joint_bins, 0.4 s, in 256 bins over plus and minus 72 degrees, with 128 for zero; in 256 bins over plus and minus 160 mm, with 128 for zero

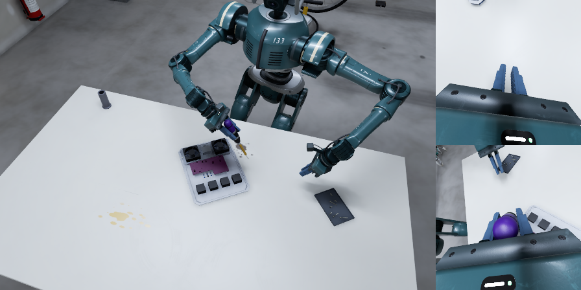R joints 69 16 -64 79 -76 69 135, 480 95 223, -18 76 -63, 98 18 -7, 32. L joints 67 87 -86 102 -69 58 -83, 394 384 93, 14 -45 -88, -99 -7 -12, 13. Torso joints 374. Base. Camera 1160 492 1136, -51 -36 -78, -58 82 0

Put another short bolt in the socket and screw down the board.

142 133 121 118 124 150 115 0 126 128 130 115 101 143 104 29 128 128 128 128
